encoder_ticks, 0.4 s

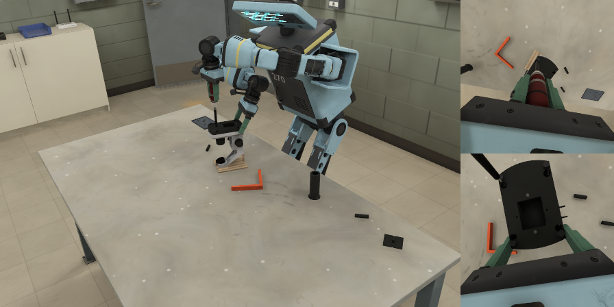R joints 114 -5 -97 96 66 -98 121, 445 79 189, 44 -16 -88, -33 -94 1, 96. L joints 131 16 -90 72 -76 100 -124, 560 81 360, 0 0 -100, 0 -100 0, 31. Torso joints 435. Base. Camera 1374 1518 983, -46 -75 -48, -83 55 -6
3345,1989,947,3140,2800,933,3419,96,3536,2235,1025,2862,1187,3181,642,31,435,0,0,2048

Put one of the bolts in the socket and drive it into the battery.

3345,1987,947,3139,2800,933,3419,89,3527,2243,1022,2880,1182,3171,650,21,436,0,0,2048
